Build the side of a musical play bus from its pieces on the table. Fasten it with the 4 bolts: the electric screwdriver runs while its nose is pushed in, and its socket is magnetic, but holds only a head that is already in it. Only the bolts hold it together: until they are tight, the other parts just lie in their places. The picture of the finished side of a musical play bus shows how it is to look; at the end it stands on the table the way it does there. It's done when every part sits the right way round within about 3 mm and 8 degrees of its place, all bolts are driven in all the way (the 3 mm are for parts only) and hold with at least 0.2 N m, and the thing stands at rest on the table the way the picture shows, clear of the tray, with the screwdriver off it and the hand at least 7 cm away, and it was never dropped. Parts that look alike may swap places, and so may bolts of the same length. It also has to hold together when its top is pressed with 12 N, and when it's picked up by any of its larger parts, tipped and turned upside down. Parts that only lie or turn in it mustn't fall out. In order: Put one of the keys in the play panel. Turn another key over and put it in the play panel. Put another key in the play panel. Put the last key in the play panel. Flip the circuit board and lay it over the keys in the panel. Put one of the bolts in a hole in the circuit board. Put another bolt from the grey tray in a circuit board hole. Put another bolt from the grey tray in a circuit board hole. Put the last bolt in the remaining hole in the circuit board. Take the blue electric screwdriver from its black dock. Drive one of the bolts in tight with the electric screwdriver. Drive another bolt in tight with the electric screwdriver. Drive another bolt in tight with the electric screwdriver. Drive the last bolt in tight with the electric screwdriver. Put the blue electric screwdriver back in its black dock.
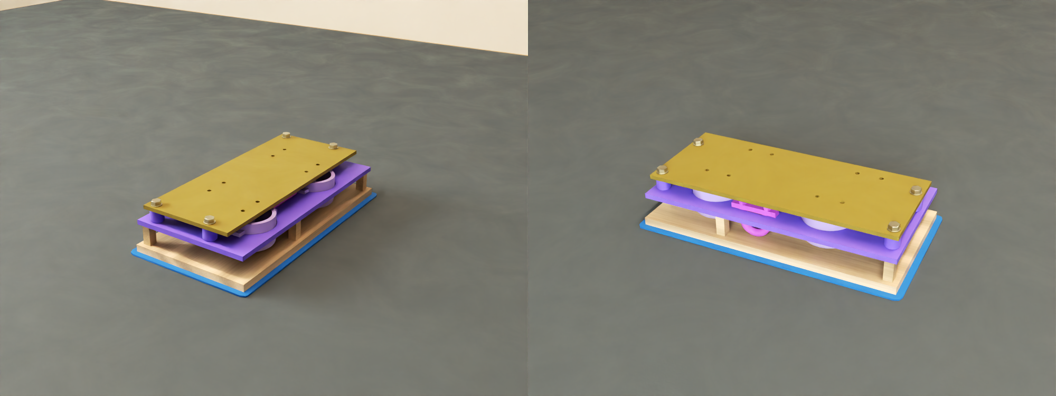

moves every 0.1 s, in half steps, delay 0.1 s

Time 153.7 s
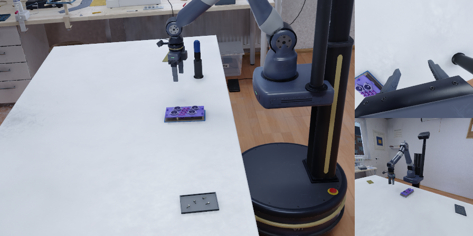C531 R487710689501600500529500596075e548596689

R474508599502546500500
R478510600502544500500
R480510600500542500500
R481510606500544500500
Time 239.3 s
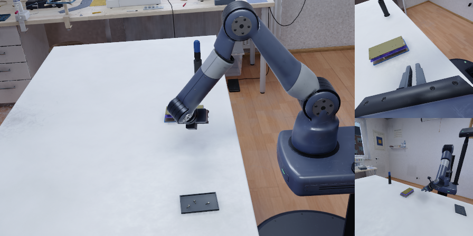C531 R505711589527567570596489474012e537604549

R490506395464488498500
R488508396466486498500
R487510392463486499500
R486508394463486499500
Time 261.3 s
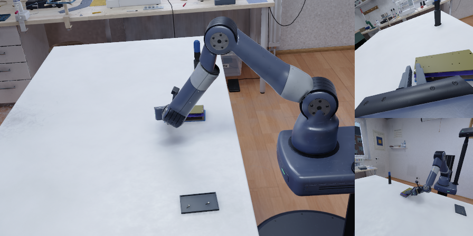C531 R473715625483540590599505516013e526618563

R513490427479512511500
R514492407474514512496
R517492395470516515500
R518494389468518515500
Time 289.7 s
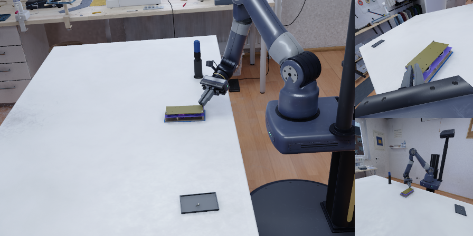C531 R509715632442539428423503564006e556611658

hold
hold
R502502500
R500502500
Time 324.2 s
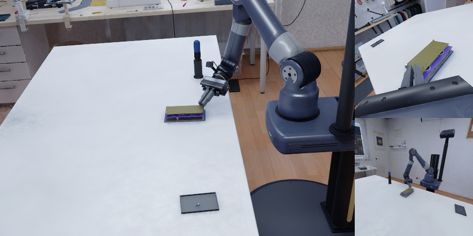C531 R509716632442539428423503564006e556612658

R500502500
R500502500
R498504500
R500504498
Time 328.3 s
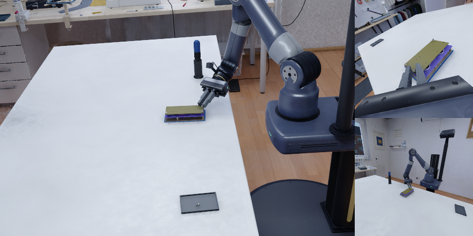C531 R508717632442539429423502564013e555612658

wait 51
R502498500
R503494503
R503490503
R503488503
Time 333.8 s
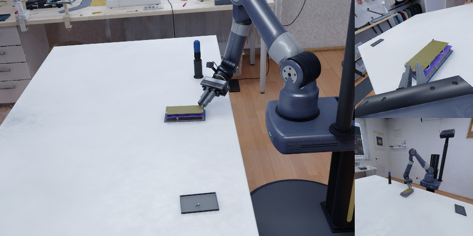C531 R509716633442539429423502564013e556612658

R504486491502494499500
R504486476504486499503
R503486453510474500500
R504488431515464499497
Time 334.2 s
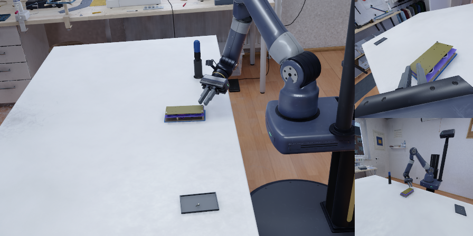C531 R509714629447541426419501558016e556609655

R505490411518454500500
R504492398522446501500
R502494396524444504500
R502496398523444506500
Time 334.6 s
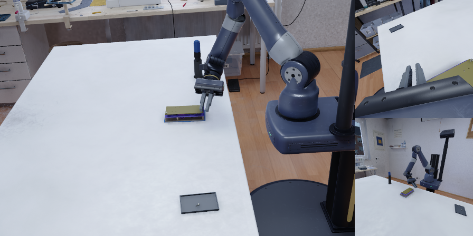C531 R510712609476553419403494525012e551603641

R501498400523442506500
R501500400525444508500
R501500402524446510500
R501502402522446511500
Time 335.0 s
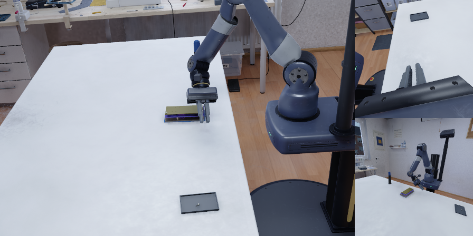C531 R510712587507568427403489480012e546599621

R498504405521446513500
R498506405521446515500
R498506405521448517500
R496506404520448519500
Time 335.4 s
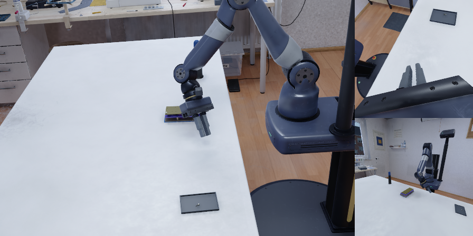C531 R509713566526580447421486441012e544598603

R493504408520448521500
R491502409517448523500
R491502409515450524500
R493504408514448526500
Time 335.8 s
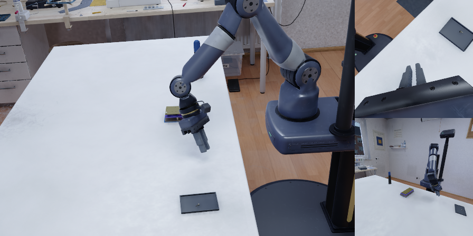C531 R508714545529591471452487413012e545600586

R492508406512448526500
R490512405510450527500
R488514405510452529500
R488512405508452529500
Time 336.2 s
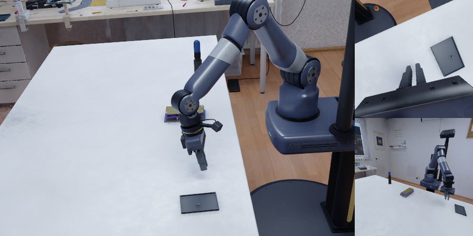C531 R505717524518598489492491401012e547604570

R487512407506452528500
R487512407503454530500
R489512417500460525500
R491514436500470518500
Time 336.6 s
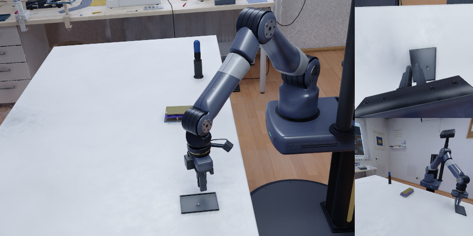C531 R502719506501600497525497403012e550611556

R495516462499482512500
R498514481498490508500
R499508494499496504500
R498506500
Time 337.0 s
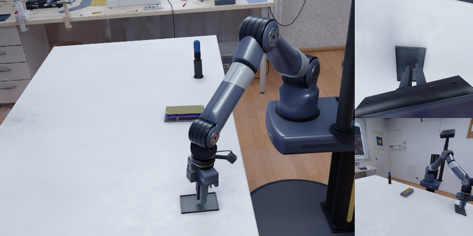C531 R501723496492600496540500409012e551615550

hold
hold
hold
hold
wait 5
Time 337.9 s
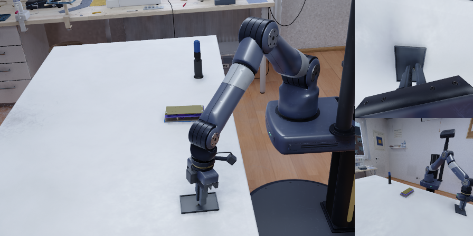C531 R501724495491600496541500409012e551616549

R501502502
R501506504
R501508504
R499508504
R500510502
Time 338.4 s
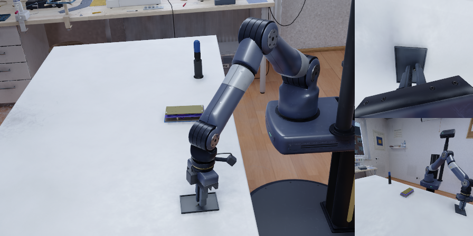C531 R501725496491600497541500409012e551616549

R500510502
R501508502
R501498502
hold
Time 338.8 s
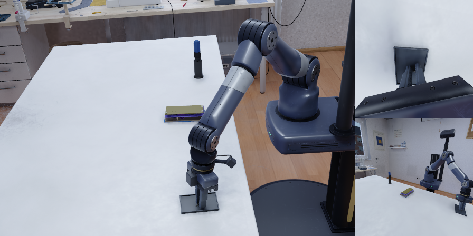C531 R500727496491600496541500409012e550617549

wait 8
R500498500500500500488
hold
hold
hold
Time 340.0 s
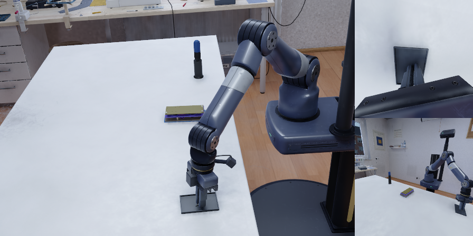C531 R500727496491600497541500409006e550617549

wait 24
R501498502
R501496502
R501492502
R500490502
R500486508499504498500
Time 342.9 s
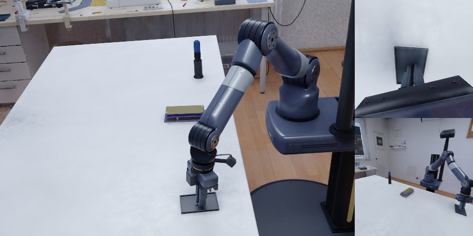C531 R500726496491600497541500409006e550617549

R499480522499510496500
R496474544498520489500
R493472564497530485500
R490468584496538481500
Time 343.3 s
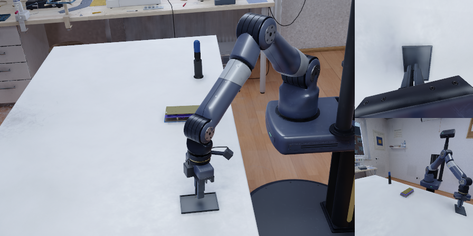C531 R499722503496600496530497405006e550614553

R491468597497544477500
R490468602496548474500
R490468601494548474500
R489468600491548475500
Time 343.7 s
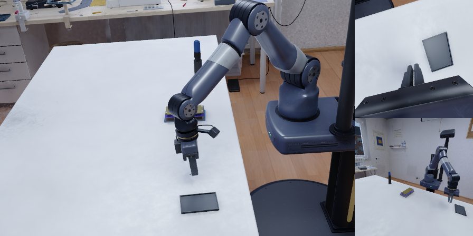C531 R497715523512599491496491400006e547607565

R487472600491548475500
R484478601490548475500
R483484599487548476500
R481488598487548476500
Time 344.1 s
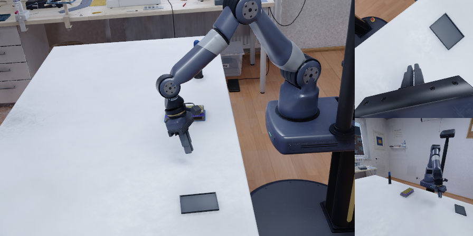C531 R494710545524594476458488410006e543603580

R481488598485548478500
R483488597482546479500
R483488597482546479500
R481488598482546479500
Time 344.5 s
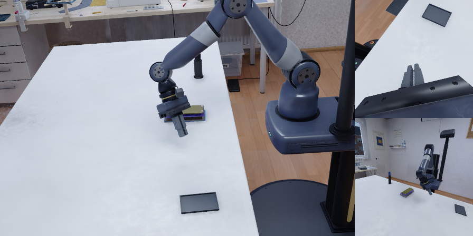C531 R490708563527587458431487429006e539603596

R478490600480546481500
R479492598479546483500
R481496598477546484500
R481500598477544486500
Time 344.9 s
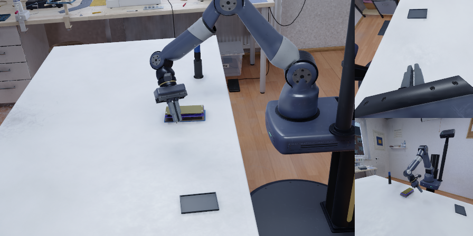C531 R485705584520575437409491460006e536605612

R476500599476544488500
R473504598476544490500
R472510600473542492500
R474512599473542494500
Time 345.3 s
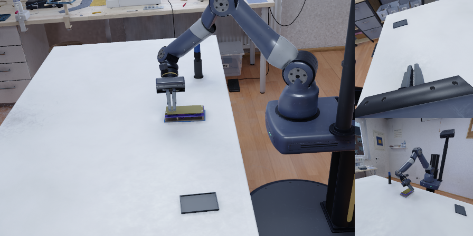C531 R479706609500559419400497498006e535611630

R473510594474542496500
R478512583478536497500
R483518572482528498500
R490520549488520499500
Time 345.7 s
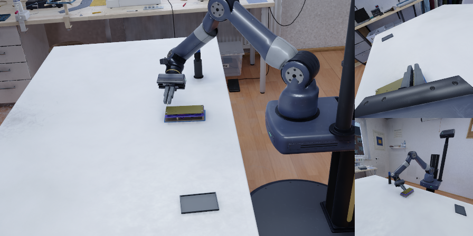C531 R474709629478543413403502526006e535621646

R495520528492512498500
R498516510498506500500
R500510502
hold
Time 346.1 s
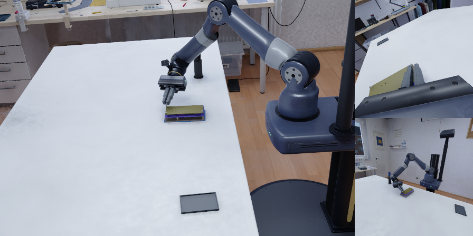C531 R472713634471539413406504534006e535627652

hold
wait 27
R502502499
R502506499
R502510499
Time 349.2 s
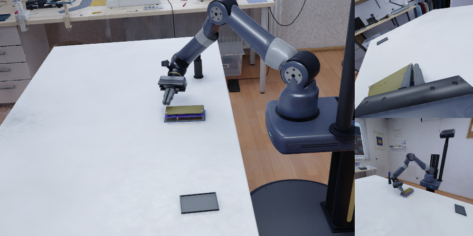C531 R473714634471540413406504534006e535627652

R500510498
R500506498
R500504500
hold
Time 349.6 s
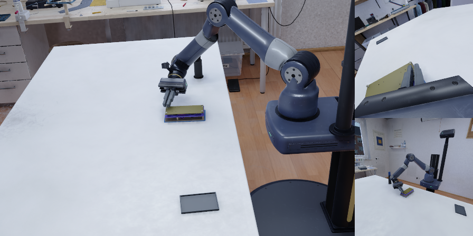C531 R473716634471540413406505534006e534628652

R500502500
R502502499
R502502499
R502502499
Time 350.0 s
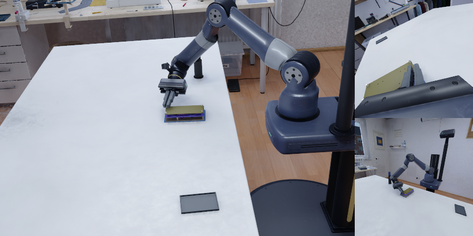C531 R473717634471539413406504534006e534629652

R502504500
R502504500500500500500
hold
R500502500
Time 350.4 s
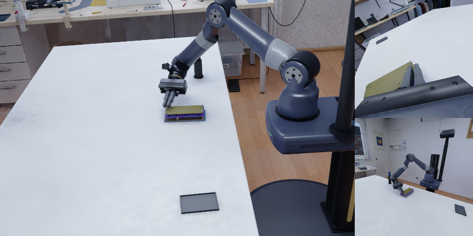C531 R473717634471539413406504534006e534629652

hold
R500502498
hold
R502502500
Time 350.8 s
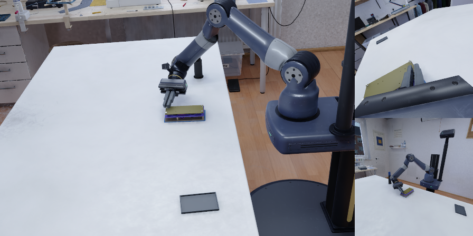C531 R473717634471539413406504533006e534629652

hold
hold
R500502500
hold
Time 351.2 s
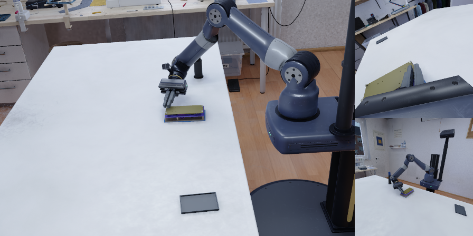C531 R473717634471539413406504534006e534629653

hold
hold
hold
hold
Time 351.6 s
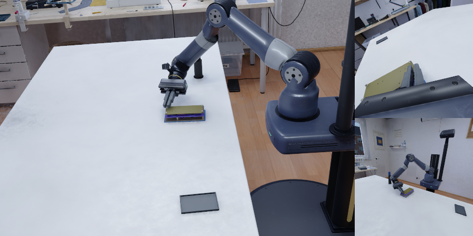C531 R473717634471539413406504533006e534629652

hold
hold
hold
hold
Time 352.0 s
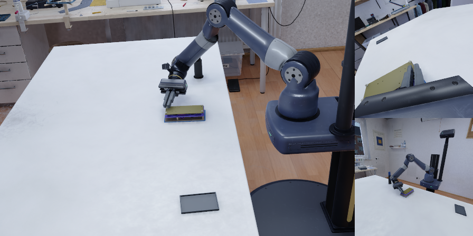C531 R473717634471539413406504533006e534629652

hold
hold
hold
hold
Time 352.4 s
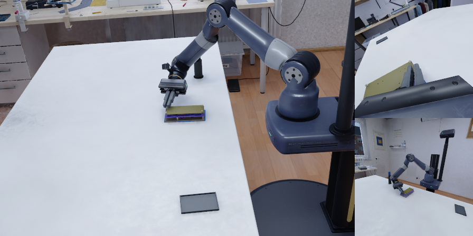C531 R473717634471539413406504533006e534629652

hold
R500502500500500500514
R500502500500500500507
hold
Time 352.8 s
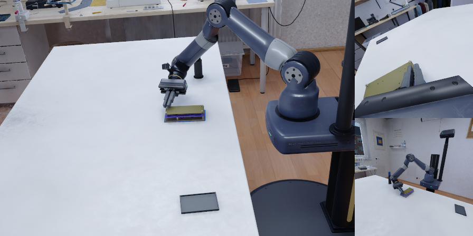C531 R473717634471539413406504533006e534630653

hold
hold
hold
hold
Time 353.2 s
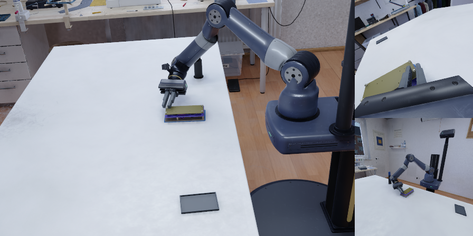C531 R473717634471539413406504533013e534630653

hold
hold
hold
hold
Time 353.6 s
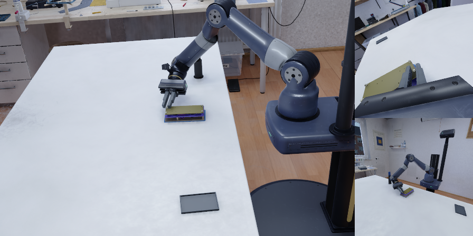C531 R473717634471539413406504533013e534630653

hold
hold
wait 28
R502498500
R502494500
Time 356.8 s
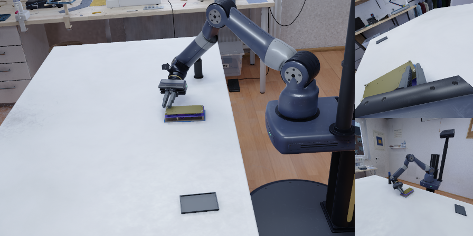C531 R473717634471539413406504533013e534630653

R503490503
R505486503
R505480512504500501500
R509472521506498499500
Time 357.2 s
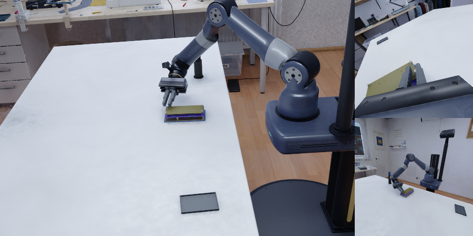C531 R473715635471539413406504533013e534629653

R516464535511496498500
R521456548516496500533
R525446559521494499500
R529440567525492498500
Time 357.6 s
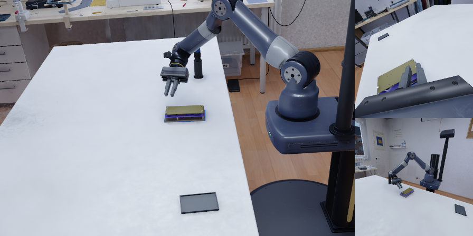C531 R476708642473546416405502532015e539622653

R532442571528492496500
R535444576528492494500
R534450582530494495500
R533454586532494493500
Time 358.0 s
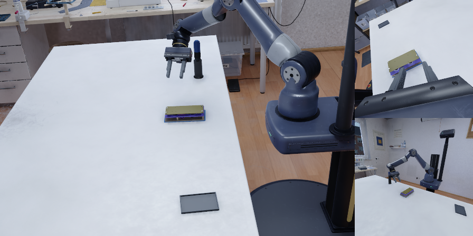C531 R484694660480565427403499526046e547614653

R534458590534496494500
R536460593535498492500
R536462591535498492500
R536464589535500490500
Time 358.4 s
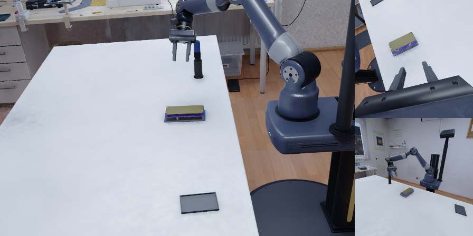C531 R491685680485582445403498523046e553610653

R536470591537502490500
R537476595537504490500
R540482600540504489500
R540488600538506486500
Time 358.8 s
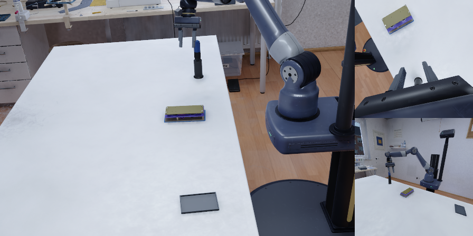C531 R498680698490594467403498524046e557608654

R534492590536506488500
R529496577531506489500
R522498557524506493500
R514500538515504495500
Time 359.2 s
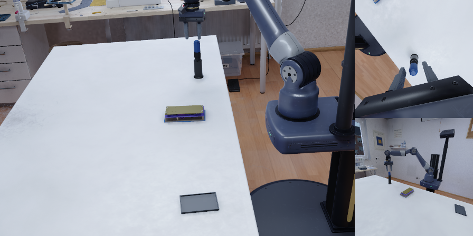C531 R506678720499600494404500529046e558608656

R506500518509502498500
hold
R500500498
hold
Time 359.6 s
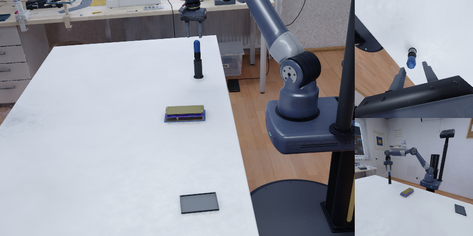C531 R508678724500600500405500530046e559609657

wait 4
R502502499
R507510497
R509522498
R509536498
